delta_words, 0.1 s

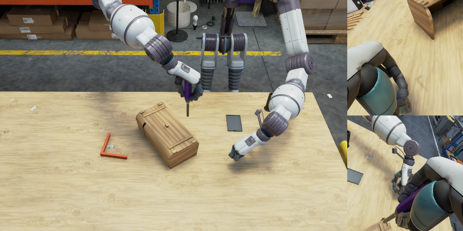R 66 901 961, 0 100 0, 97 0 -26, 19, tips 22 37 153, 33 77 154, 9 77 154. L 315 1214 872, -6 99 14, 86 -2 51, 0, tips 24 -49 133, 28 -66 135, 9 -54 87. Base. Camera 1260, 1 73 68, 100 -1 0

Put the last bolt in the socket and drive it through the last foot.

R up 1 close 15t501515496i498491497m500491496 L left 1 up 9 away 3 tipnear 4 cw 1 tipright 1t500499500i500501500m500500500
